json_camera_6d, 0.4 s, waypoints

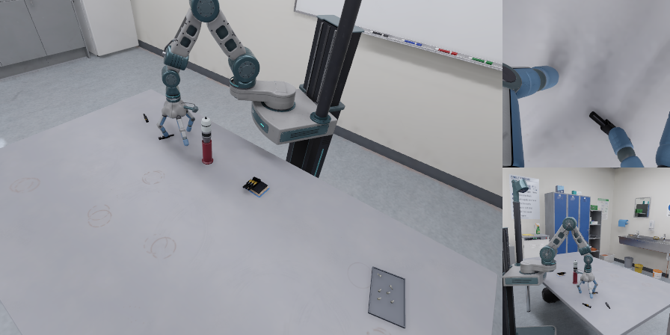R -336 -166 1274, -8 74 67, -87 28 -41, 83, tips 0 -51 157, 124 0 138, 0 51 157, -124 0 139. Base. Camera 785, 7 -74 -67
{"arm": {"position": [-0.336, -0.166, 1.274], "rotation": [0.485, 0.611, -0.626, -0.871, 0.275, -0.407], "gripper": 0.083, "thumb": [0.000, -0.051, 0.157], "index": [0.124, 0.000, 0.138], "middle": [0.000, 0.051, 0.157], "ring": [-0.124, 0.000, 0.139]}, "base": [0.000, 0.000, 0.000]}

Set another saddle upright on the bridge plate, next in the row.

{"arm": {"position": [-0.329, -0.153, 1.267], "rotation": [0.485, 0.612, -0.625, -0.872, 0.282, -0.401], "gripper": 0.084, "thumb": [0.000, -0.052, 0.157], "index": [0.123, 0.000, 0.138], "middle": [0.000, 0.052, 0.157], "ring": [-0.124, 0.000, 0.139]}, "base": [0.000, 0.000, 0.000]}
